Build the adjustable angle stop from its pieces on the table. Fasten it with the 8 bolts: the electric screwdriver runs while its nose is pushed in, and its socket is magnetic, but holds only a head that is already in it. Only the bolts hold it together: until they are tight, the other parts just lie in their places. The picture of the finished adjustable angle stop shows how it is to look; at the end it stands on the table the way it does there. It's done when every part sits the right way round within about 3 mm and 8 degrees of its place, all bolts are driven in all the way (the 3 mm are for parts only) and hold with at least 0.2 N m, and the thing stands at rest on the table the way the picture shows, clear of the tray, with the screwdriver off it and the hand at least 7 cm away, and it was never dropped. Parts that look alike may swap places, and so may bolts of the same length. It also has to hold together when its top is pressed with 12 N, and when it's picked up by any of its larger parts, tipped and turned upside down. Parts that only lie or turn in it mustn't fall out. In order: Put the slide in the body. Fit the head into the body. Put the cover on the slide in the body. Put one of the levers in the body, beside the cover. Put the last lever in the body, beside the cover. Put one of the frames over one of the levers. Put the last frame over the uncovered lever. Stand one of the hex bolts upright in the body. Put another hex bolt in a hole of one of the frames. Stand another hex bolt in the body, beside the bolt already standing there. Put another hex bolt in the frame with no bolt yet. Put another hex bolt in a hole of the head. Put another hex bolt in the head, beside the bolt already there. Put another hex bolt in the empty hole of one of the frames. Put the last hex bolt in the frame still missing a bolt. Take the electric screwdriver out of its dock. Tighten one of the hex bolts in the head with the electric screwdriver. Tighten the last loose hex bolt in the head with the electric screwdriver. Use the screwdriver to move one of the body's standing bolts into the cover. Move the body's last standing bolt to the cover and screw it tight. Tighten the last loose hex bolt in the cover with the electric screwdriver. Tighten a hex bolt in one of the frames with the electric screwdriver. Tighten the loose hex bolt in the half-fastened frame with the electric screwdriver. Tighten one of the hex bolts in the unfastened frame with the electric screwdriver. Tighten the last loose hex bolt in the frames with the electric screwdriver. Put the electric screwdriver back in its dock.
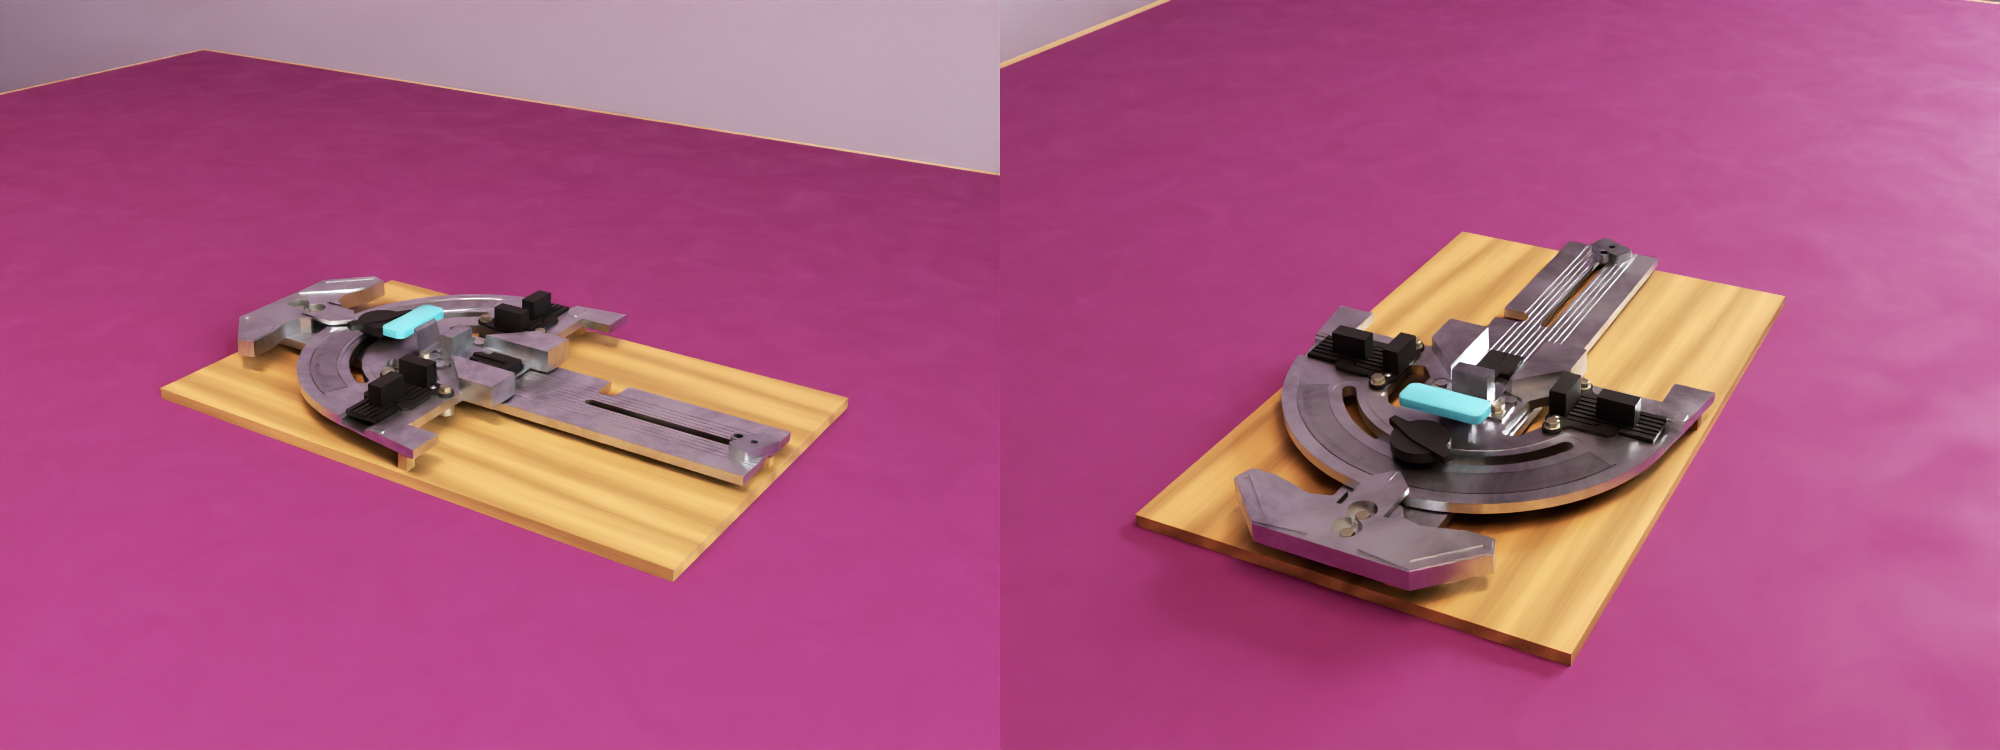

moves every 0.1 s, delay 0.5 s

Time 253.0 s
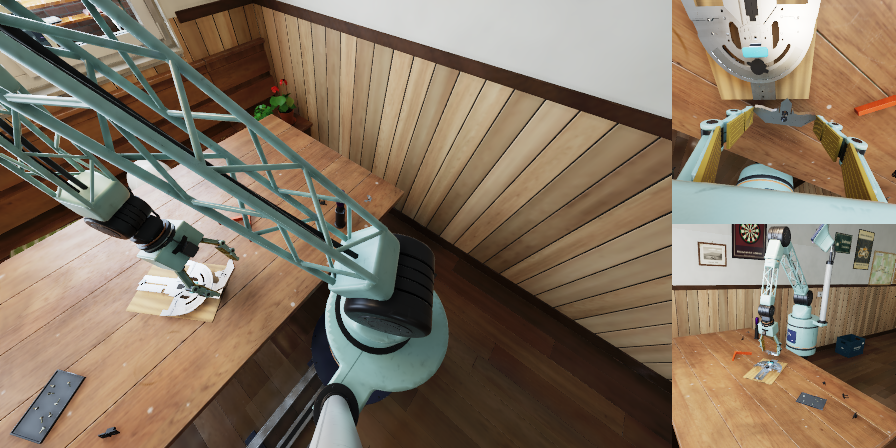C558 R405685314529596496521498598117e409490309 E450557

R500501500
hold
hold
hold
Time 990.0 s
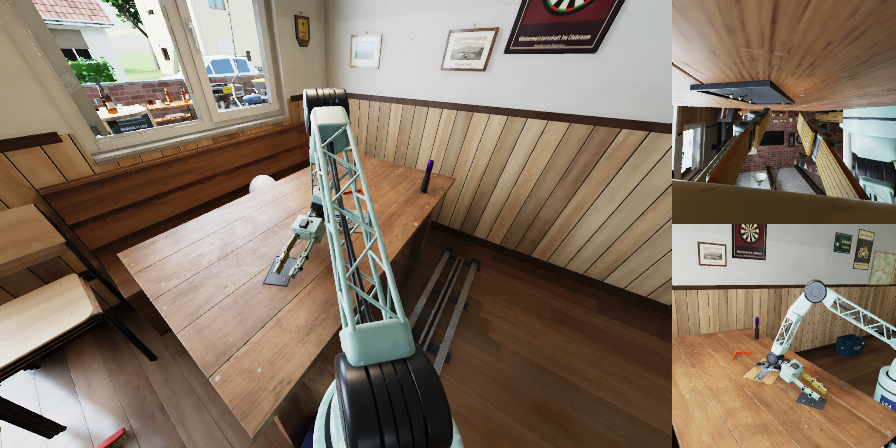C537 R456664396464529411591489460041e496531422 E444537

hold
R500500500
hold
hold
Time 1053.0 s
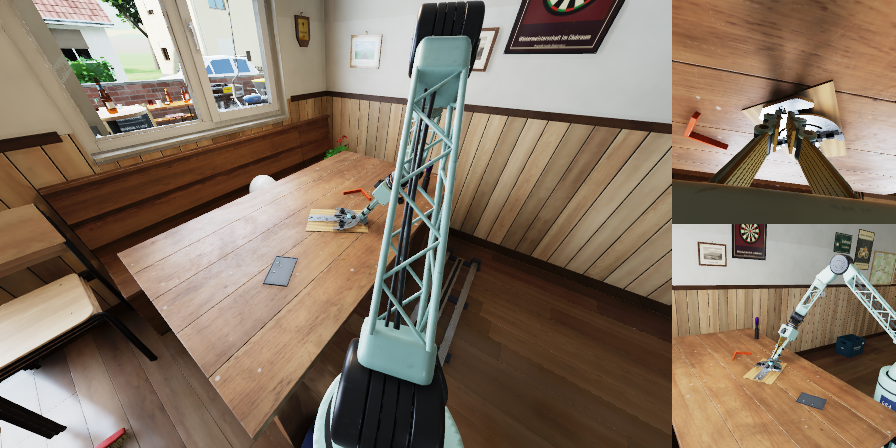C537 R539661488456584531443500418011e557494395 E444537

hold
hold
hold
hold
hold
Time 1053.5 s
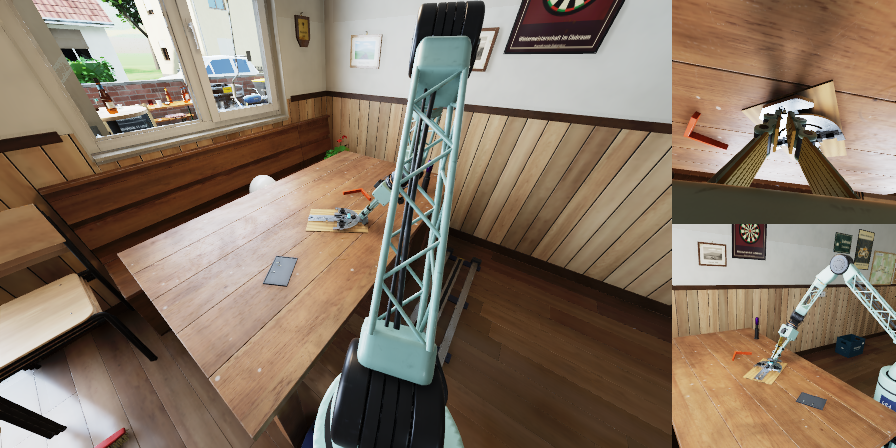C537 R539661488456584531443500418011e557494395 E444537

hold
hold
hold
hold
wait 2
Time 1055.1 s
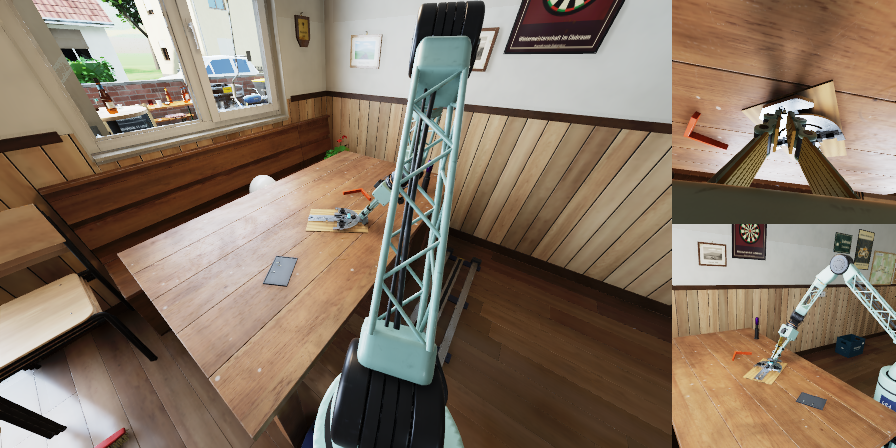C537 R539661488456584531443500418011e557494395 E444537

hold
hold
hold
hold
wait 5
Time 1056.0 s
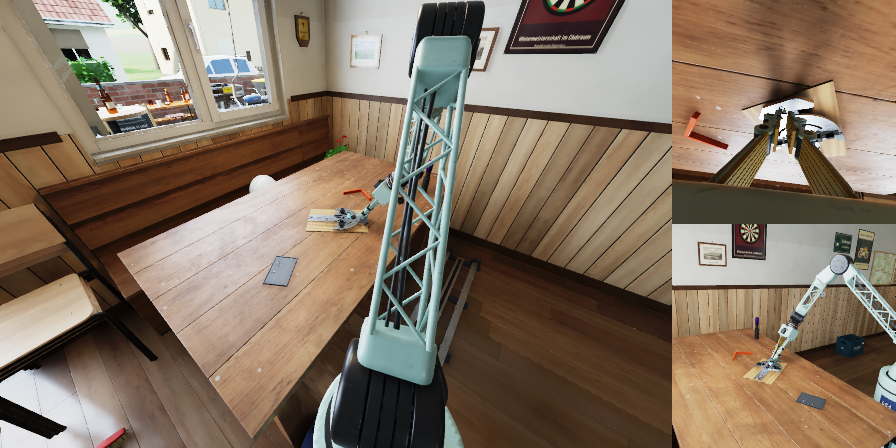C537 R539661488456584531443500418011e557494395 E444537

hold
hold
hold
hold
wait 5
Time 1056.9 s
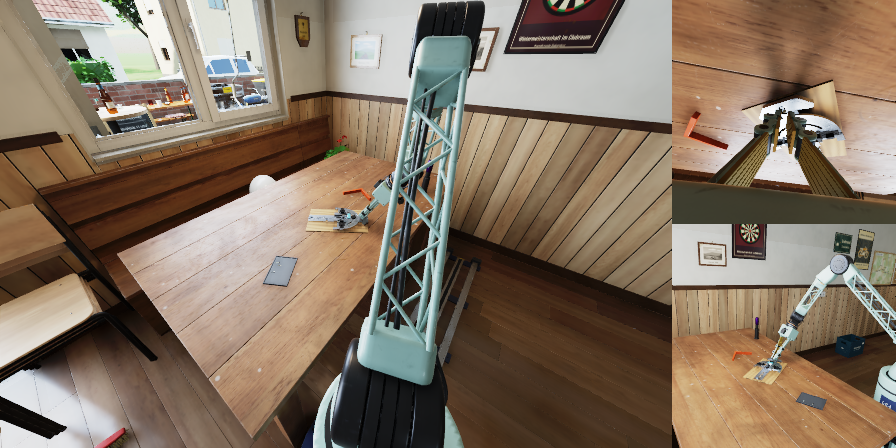C537 R539661488456584531443500418011e557494395 E444537

hold
hold
hold
hold
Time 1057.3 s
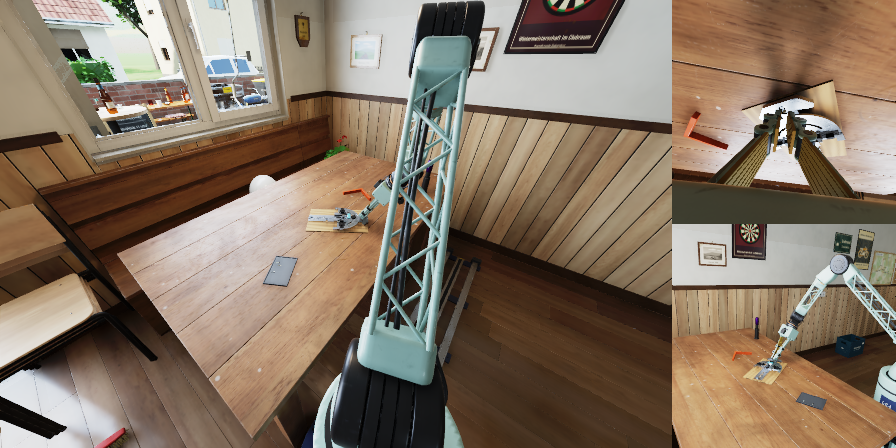C537 R539661488456584531443500418011e557494395 E444537

hold
hold
hold
hold
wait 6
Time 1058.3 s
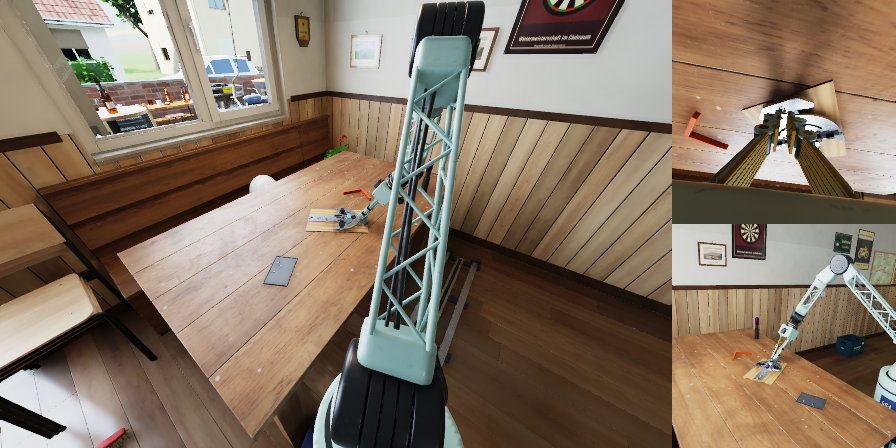C537 R539661488456584531443500418011e557494395 E444537

hold
R500501501500500500495
R500500501500500500495
R500501500500500500489
R500501500
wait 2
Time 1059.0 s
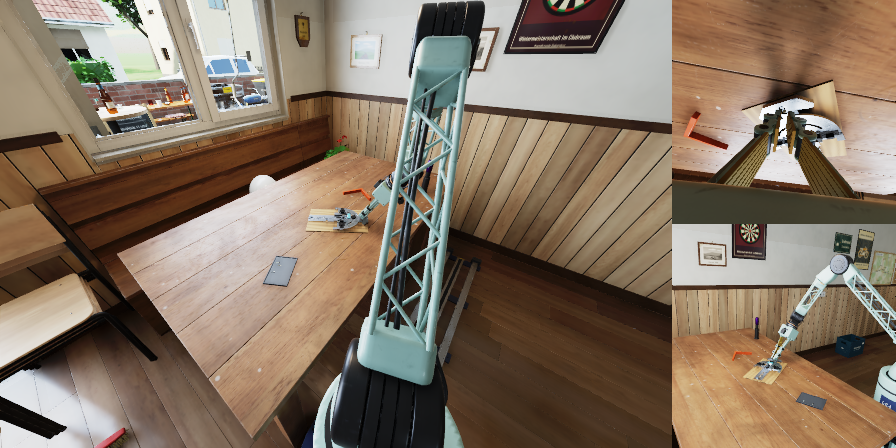C537 R539661488456584531443500418011e557494395 E444537

hold
hold
hold
hold
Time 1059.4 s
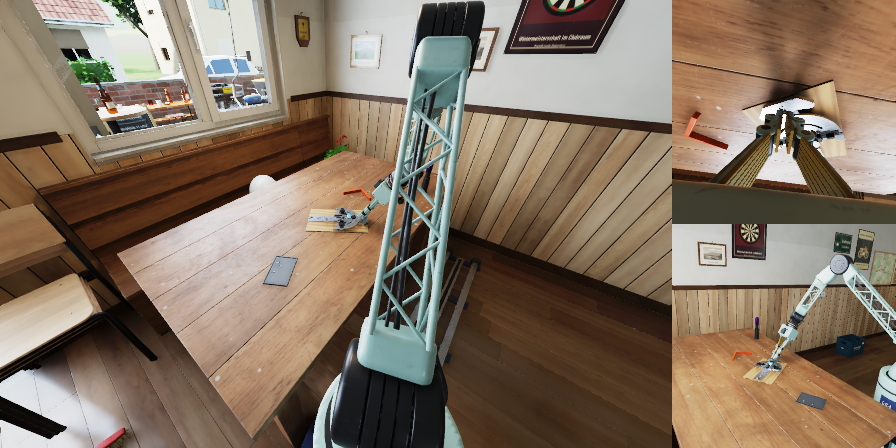C537 R539661488456584531443500418005e557494395 E444537

hold
hold
hold
hold
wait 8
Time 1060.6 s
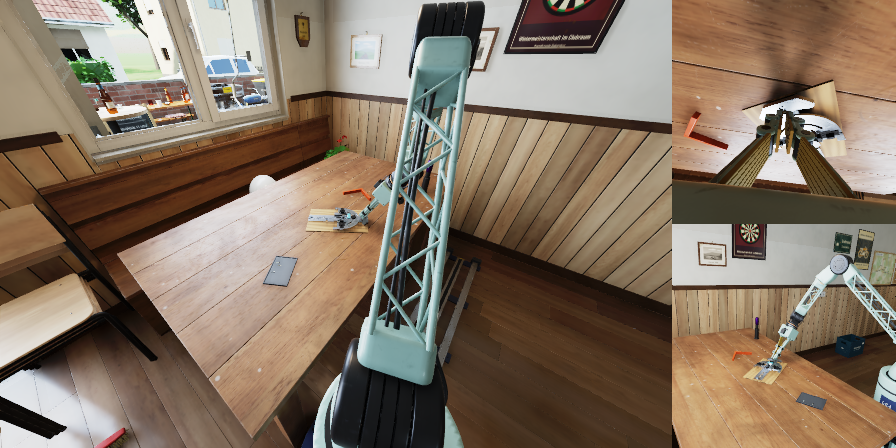C537 R539661488456584531443500418005e557494395 E444537

hold
hold
hold
hold
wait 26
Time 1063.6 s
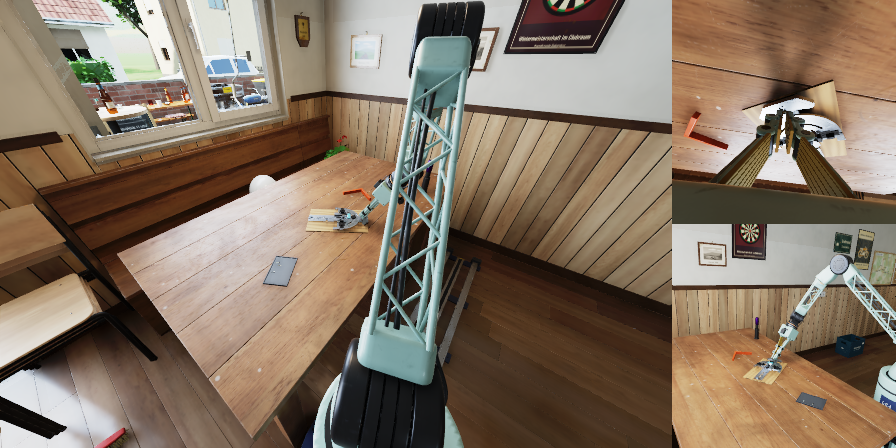C537 R539661488456584531443500418005e557494395 E444537

hold
hold
hold
hold
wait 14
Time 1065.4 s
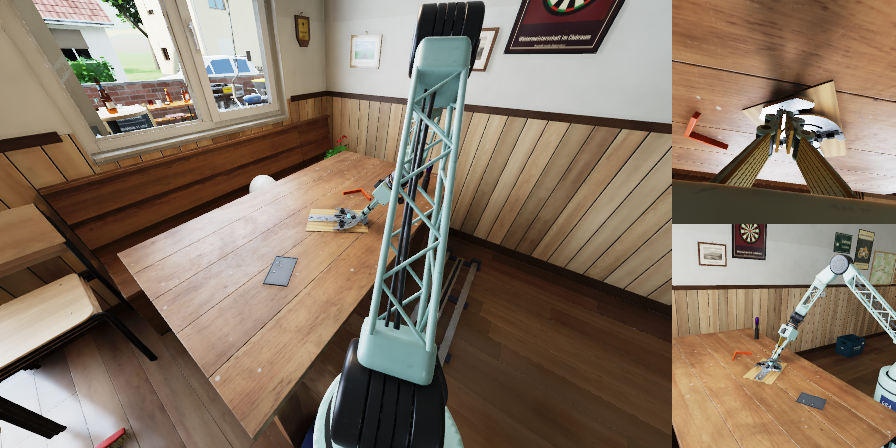C537 R539661488456584531443500418005e557494395 E444537

hold
hold
hold
hold
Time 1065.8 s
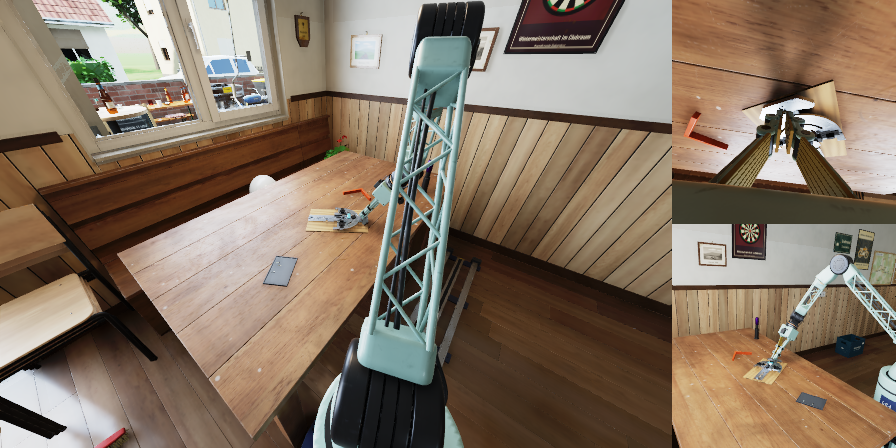C537 R539661488456584531443500418005e557494395 E444537

hold
hold
hold
hold
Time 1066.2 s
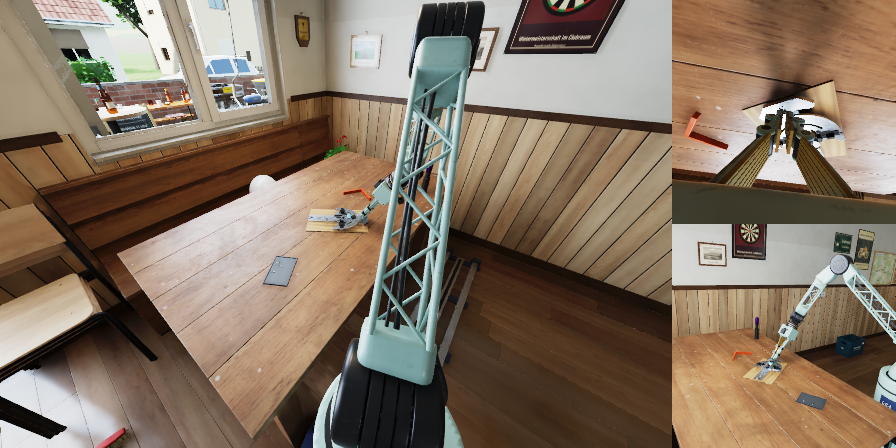C537 R539661488456584531443500418005e557494395 E444537

hold
hold
hold
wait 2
R500499500
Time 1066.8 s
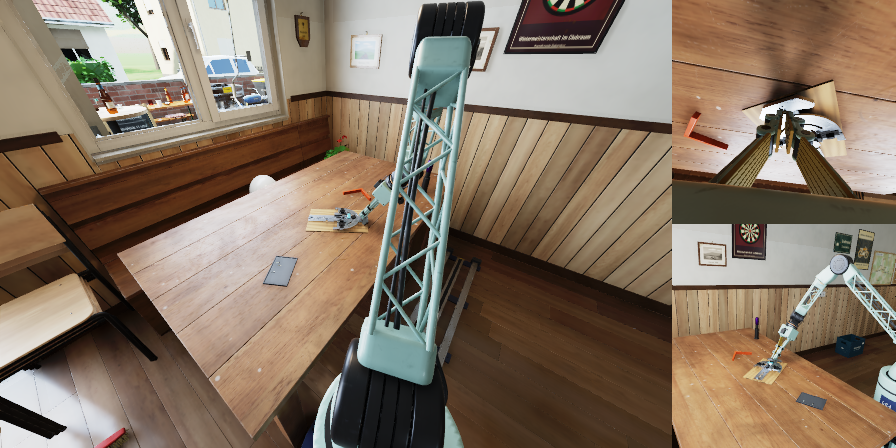C537 R539661488456584531443500418005e557494395 E444537

R501494500
R501488500500496498500
R499487500500486493500
R496491500499478487500
R493496500498473483500
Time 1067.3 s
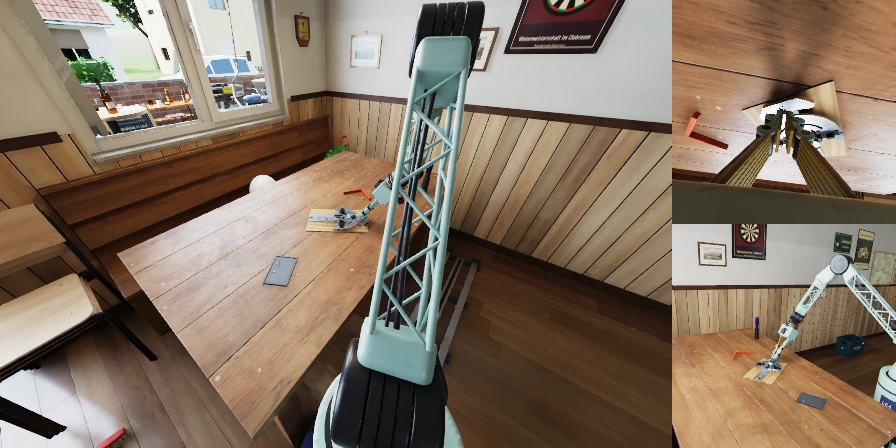C537 R539661488456584531443500418005e557494395 E444537

R492498500497471481500
R493501500496471479500
R493503500496472478500
R495506501496474478500
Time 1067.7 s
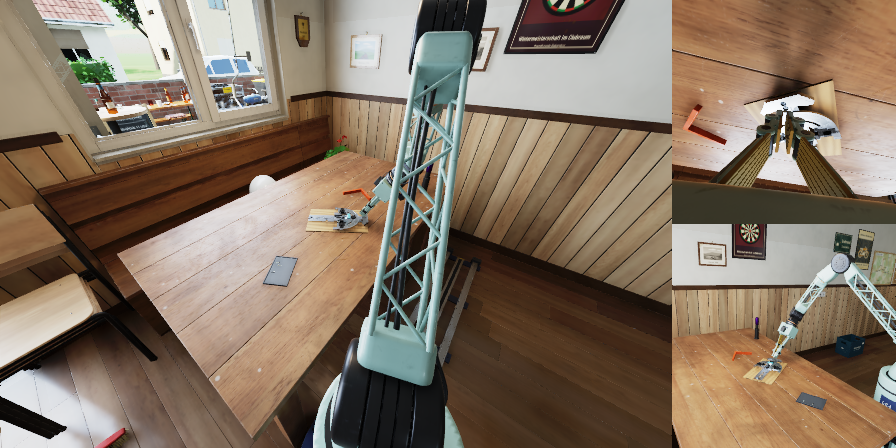C537 R539656488458587526455504411005e554492394 E444537

R497507501496477480500
R498507500497484485500
R499506499498491490500
R499504500499496495500
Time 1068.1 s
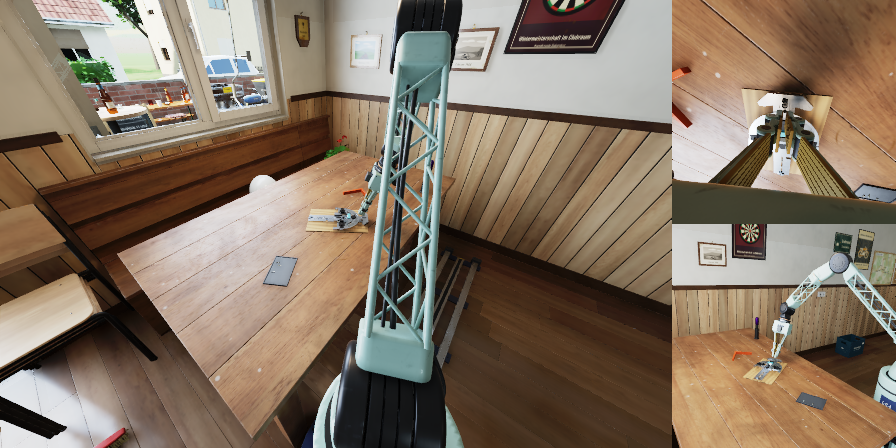C537 R536656488476597508498507400005e541493397 E444537

hold
R500500500
hold
hold
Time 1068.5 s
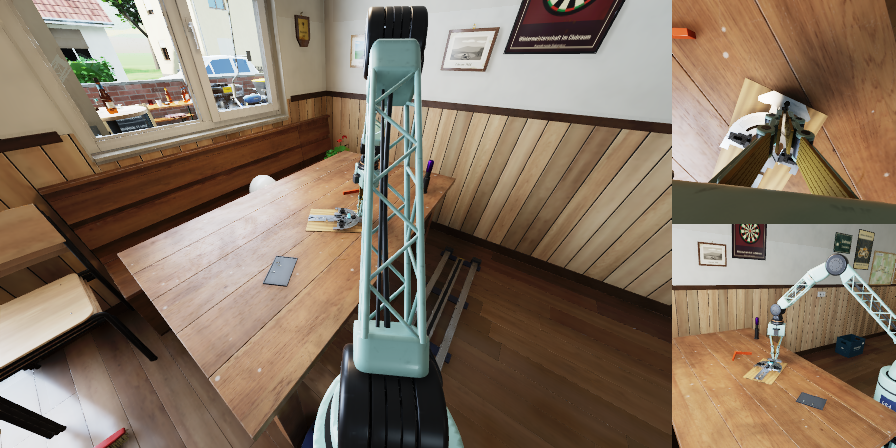C537 R535658488498600499528500404005e530496401 E444537

hold
hold
hold
hold
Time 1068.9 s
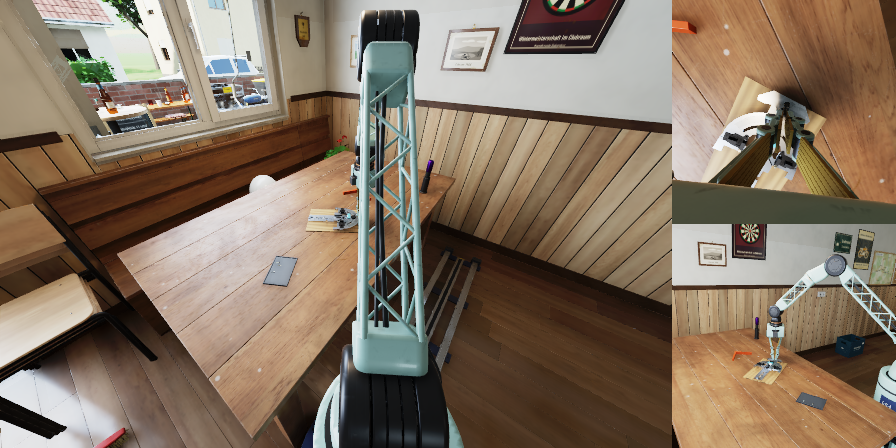C537 R535659488501600498530498405005e530496401 E444537

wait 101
R500500500501500500500
R500501500502500501500
R499502500503500501500
R499504500502500501500
R499503500501500501500
R500502500
hold
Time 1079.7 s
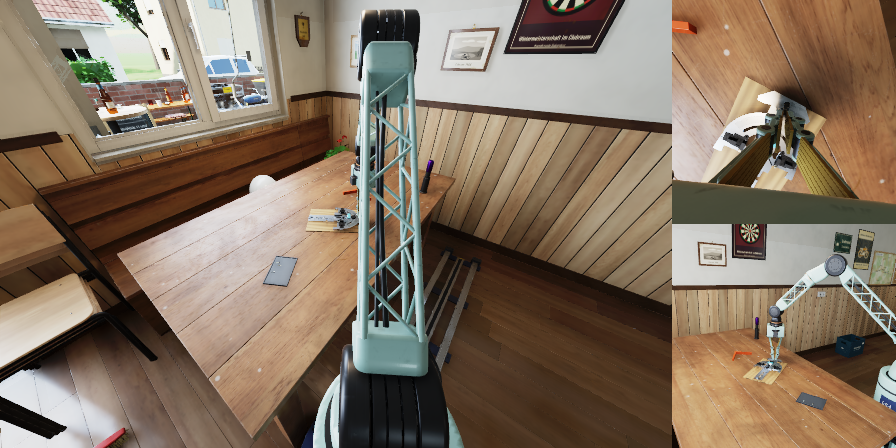C537 R535659488501600500530499405005e530495401 E444537

hold
hold
hold
hold
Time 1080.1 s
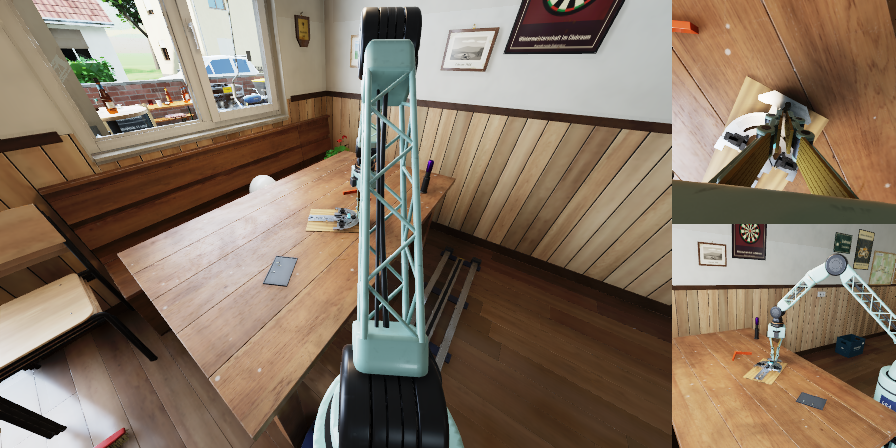C537 R535660488500600502530502405005e530495400 E444537

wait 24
R500500500500500499500
hold
hold
hold
hold
hold
hold
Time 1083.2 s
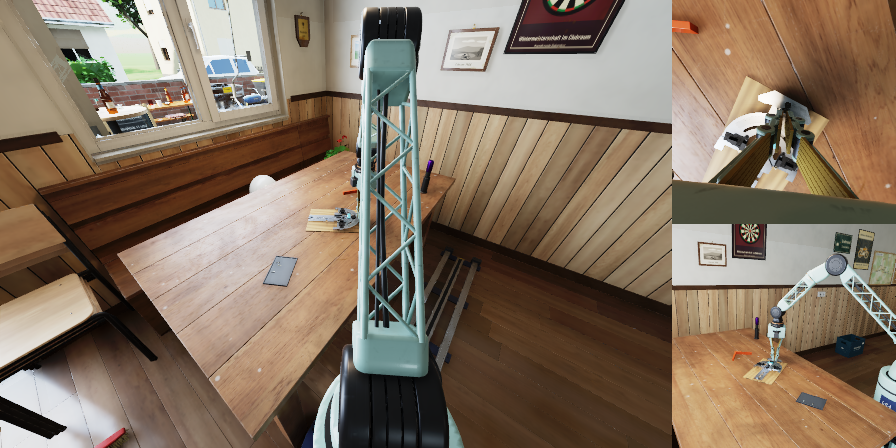C537 R535660488500600502530502405005e530495400 E444537

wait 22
R500501500
R500502500
R500503500
R500503500
hold
hold
hold
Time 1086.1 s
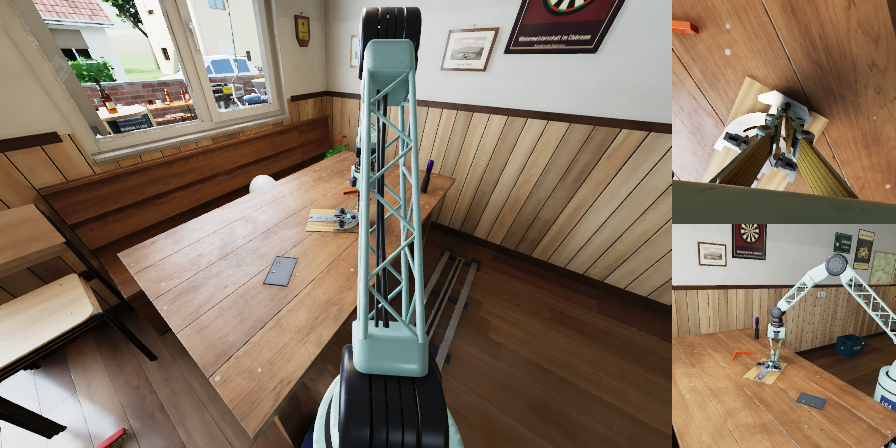C537 R535661488500600502530502405005e530495401 E444537

hold
hold
hold
hold
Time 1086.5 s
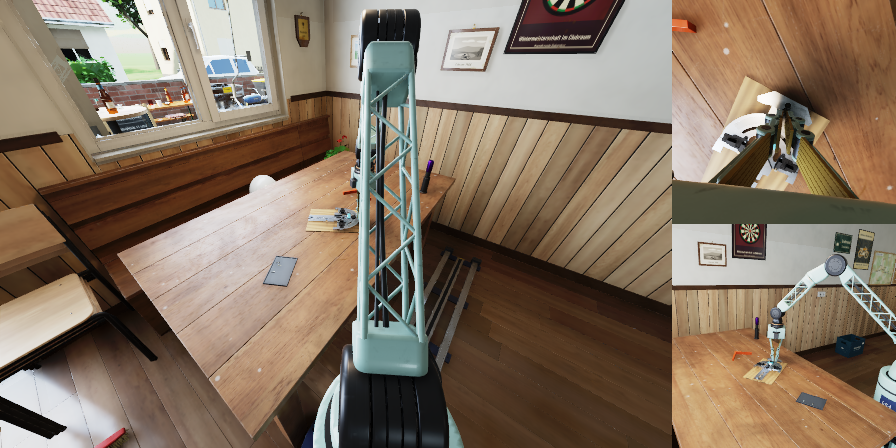C537 R535662488500600502530502405005e530496401 E444537

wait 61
R500500500500500500514
R500500500500500500505
hold
hold
hold
hold
hold
hold
hold
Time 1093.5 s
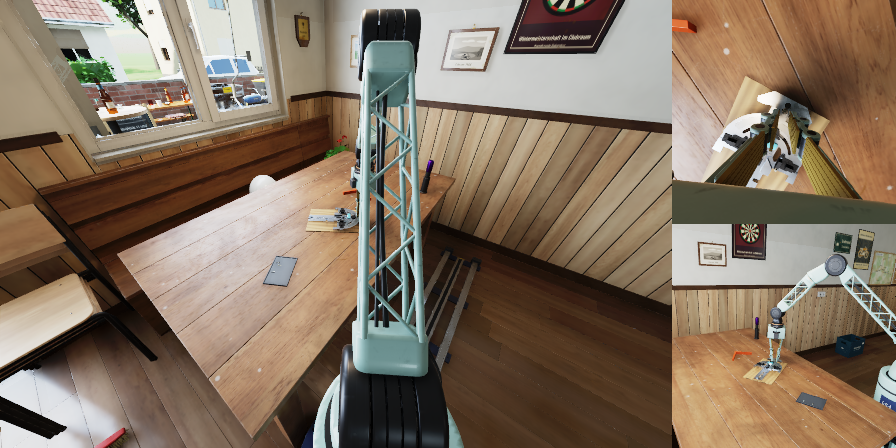C537 R535662488500600502530502405011e530496401 E444537

hold
hold
hold
hold
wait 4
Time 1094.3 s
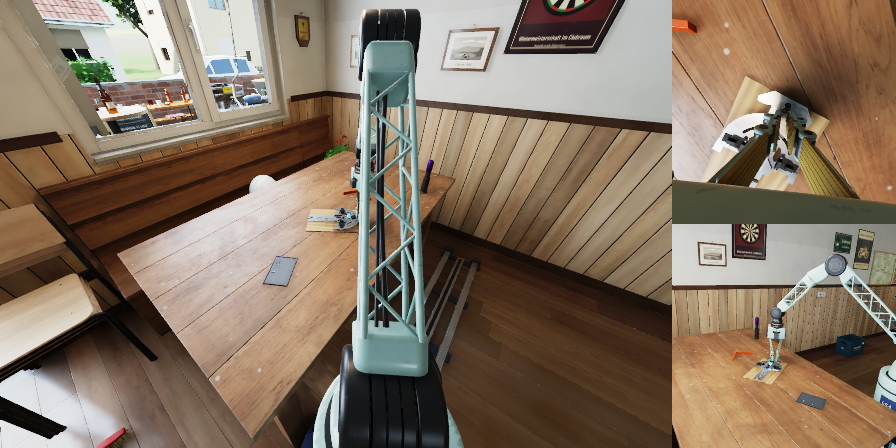C537 R535662488500600502530502405011e530496401 E444537

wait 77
R500499500
R500493499
R499487497500500501500
R490480489499499505500
R479478480497498509540
R471480471496498512540
R467488466495497514540
R465492464494497516540
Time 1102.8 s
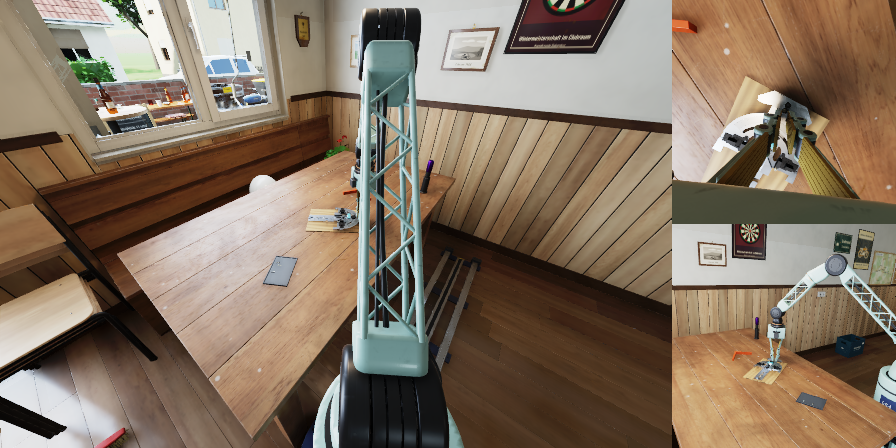C537 R535660488500600502530502405011e530494399 E444537

R464493464493497517527
R464494463493497518500
R463495463494498519500
R464497464494499520500
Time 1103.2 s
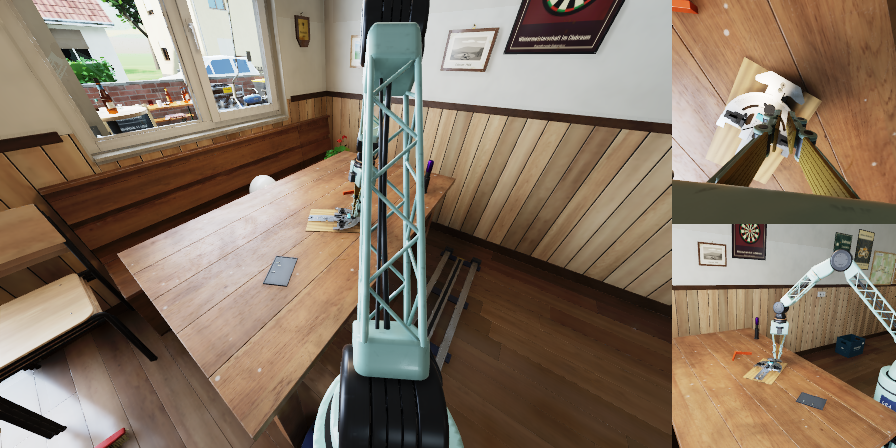C537 R525651478488599499532503405026e530486392 E444537

R464498464494499520500
R465499464494499520500
R464499464494500520500
R463500465494501521500
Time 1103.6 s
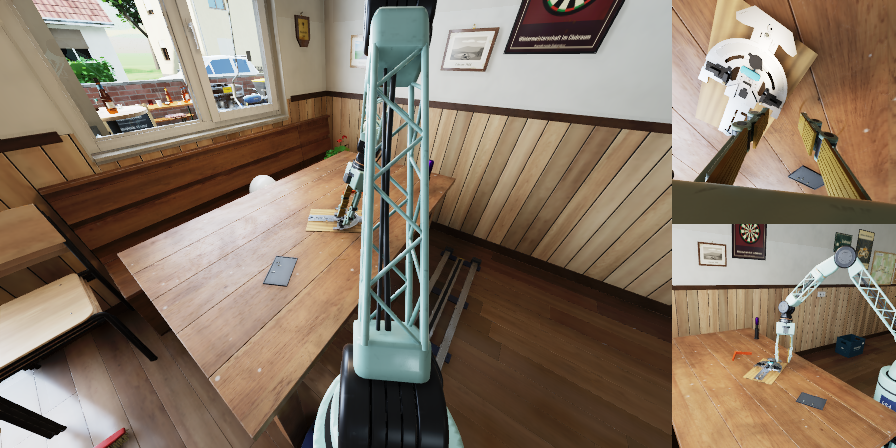C537 R509648462466594491536504407060e532483389 E444537

R461502464495502520500
R462504463495503520500
R463504461495505520500
R465507464494506519500
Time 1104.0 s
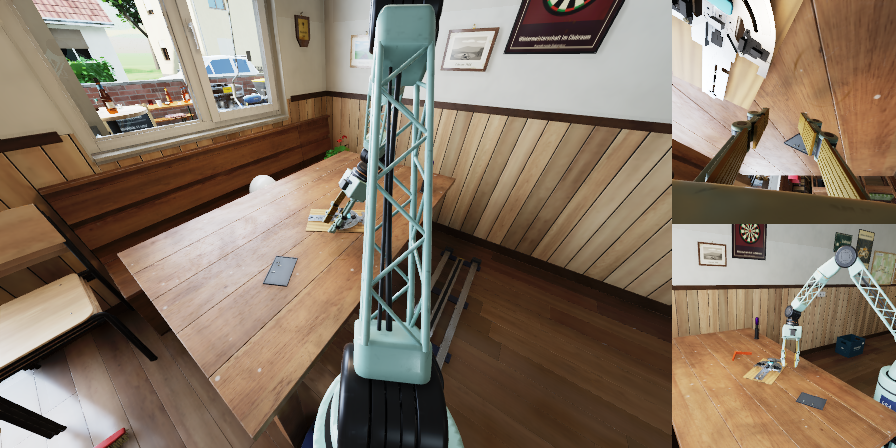C537 R491647444441579484535507406060e534484390 E444537

R464509466494506517500
R464513467494507516500
R465514465494508515500
R468516466495508512500
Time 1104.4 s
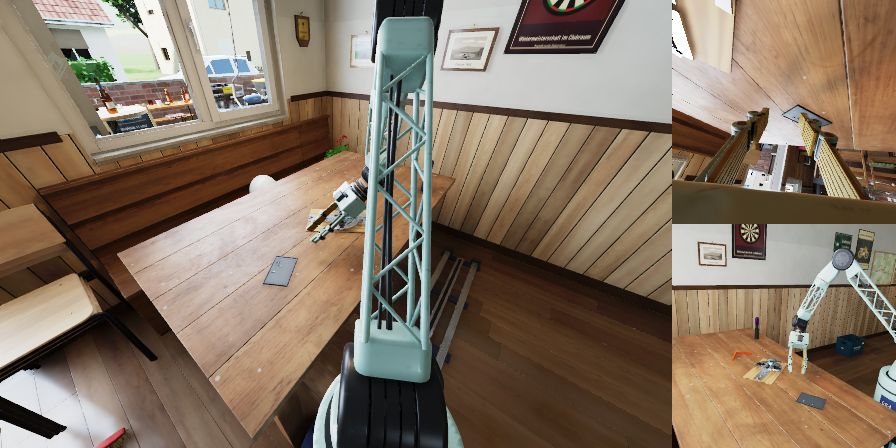C537 R477649431424562483529510405060e536490395 E444537

R470518469495507509500
R476518475495505507500
R483516481496503504500
R489511487497501502500
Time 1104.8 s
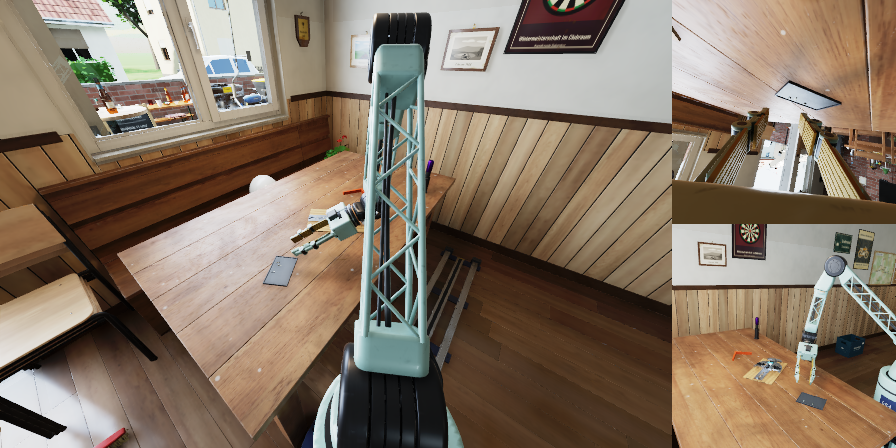C537 R461653416410542488517508402060e535503407 E444537

R492507491498500501500
R496504495499500501500
hold
hold
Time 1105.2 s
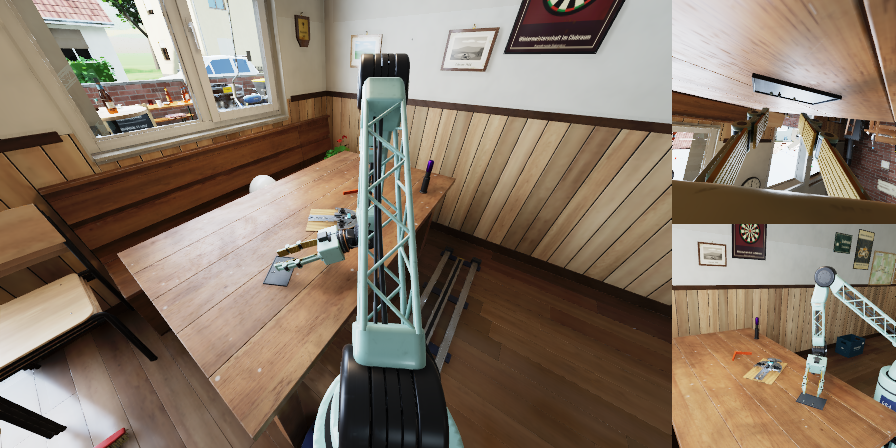C537 R450660404405531495506503400060e530517417 E444537

hold
hold
hold
hold
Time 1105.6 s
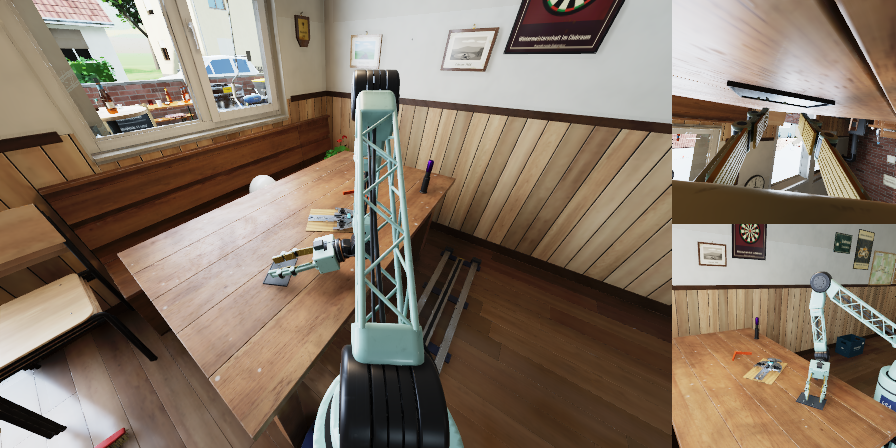C537 R447663400404529496504501400060e528521420 E444537

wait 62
R500500500500500500460
R499501501500500500460
R498504501500499500460
R498504501500499500460
hold
R499502500
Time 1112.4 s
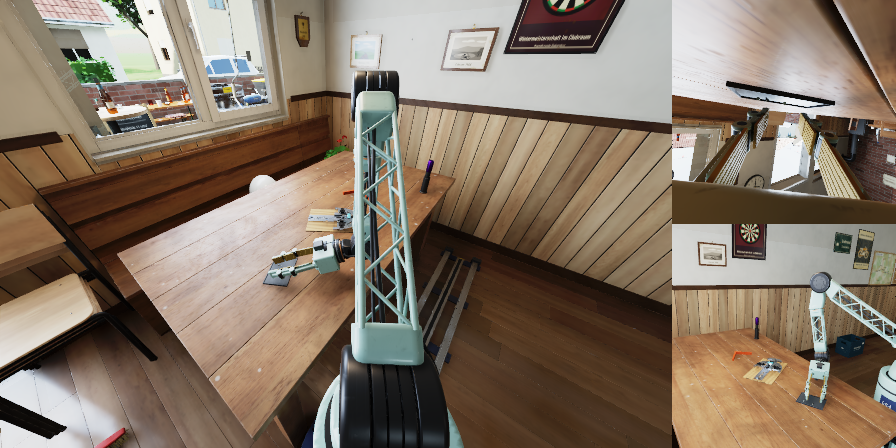C537 R447663401404529496505501400060e528521420 E444537

R497505501500499500500
R497505501
R498505501
R500504500
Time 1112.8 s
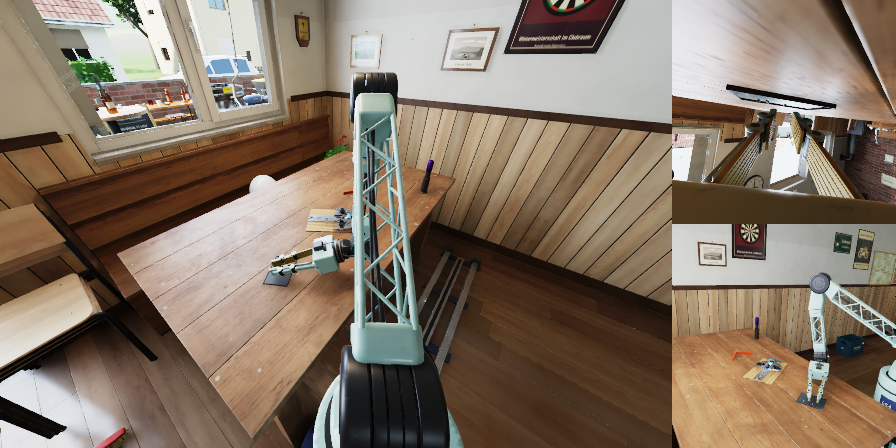C537 R446664401404529495506501400020e527522420 E444537

R500505500
R500504500
R500503500
R500503500
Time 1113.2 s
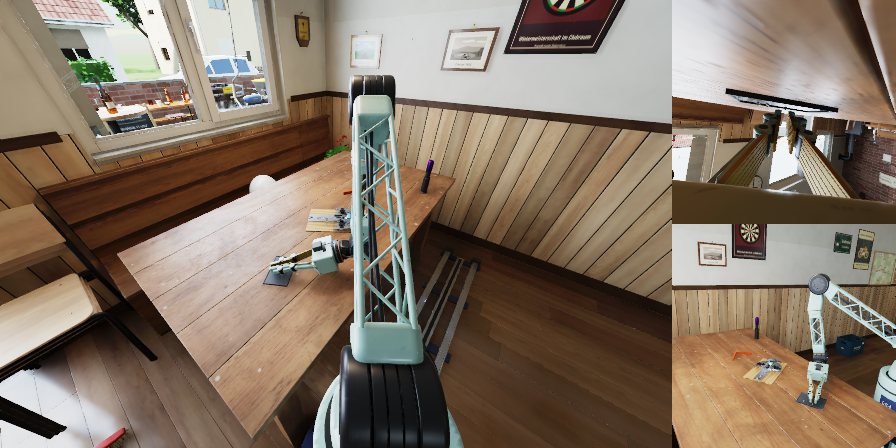C537 R445666401404529493507501400012e526524422 E444537

hold
hold
hold
hold
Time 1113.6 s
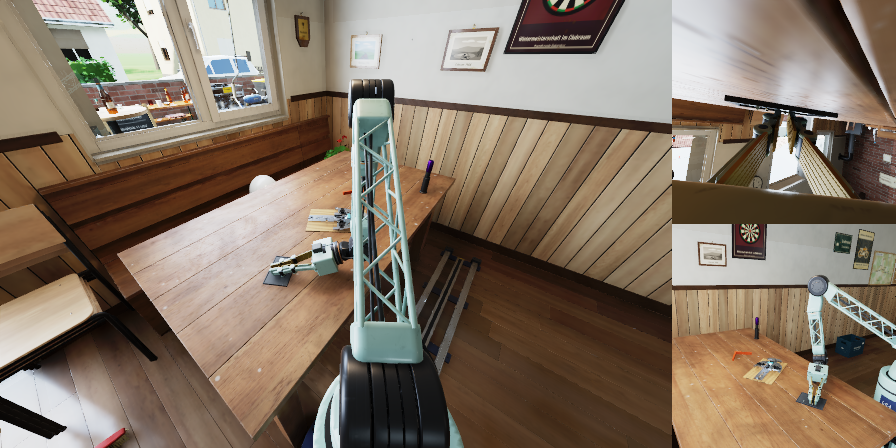C537 R445668401404528494507500400012e526526423 E444537

hold
hold
hold
hold
hold
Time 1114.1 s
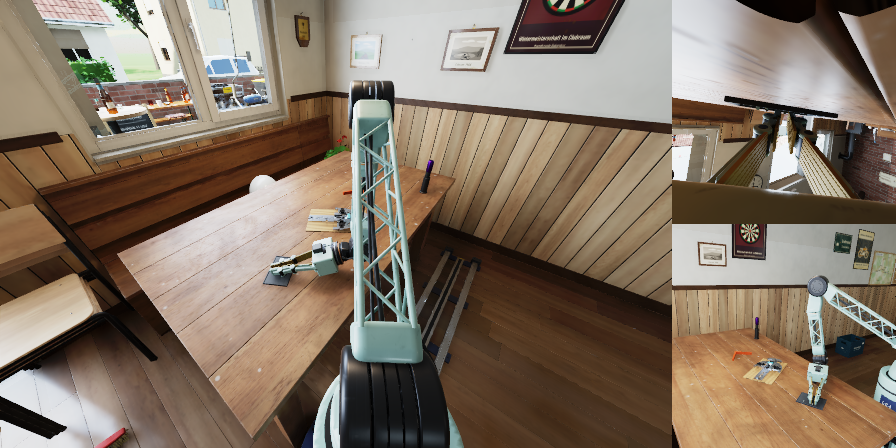C537 R445668401404528494507500400012e527527423 E444537

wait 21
R500503500500500499487
R500502500
R500501500
R500500500
hold
hold
hold
hold
hold
hold
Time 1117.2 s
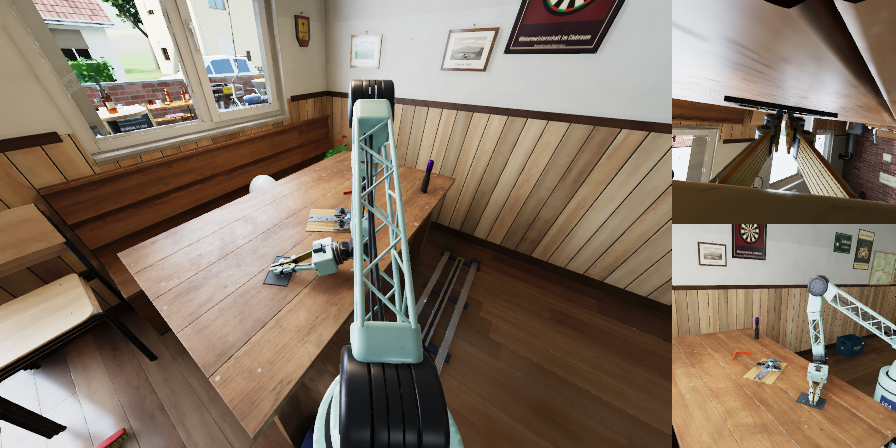C537 R445667401404529494507500400005e526526422 E444537

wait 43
R500495501
R501489502501499500500
R509483507509495499500
R518481515519490498500
R527483524526486497500
R532489530529484496500
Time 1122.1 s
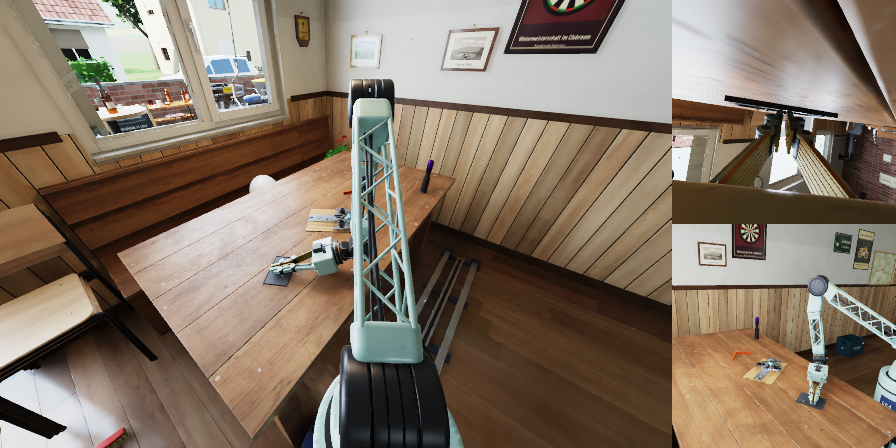C537 R445666402404529494507501400005e526525422 E444537

R535493533529483495500
R535496533529483494500
R535498531529483494500
R537500529529483493500
